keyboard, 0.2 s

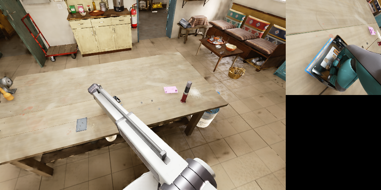R -300 867 679, -12 95 -27, 72 27 64, 0, tips 17 37 104, 19 58 104, 7 33 75, -8 29 68, -17 31 60. Base. Camera 904, 0 73 68, 100 0 0

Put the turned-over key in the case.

> f14
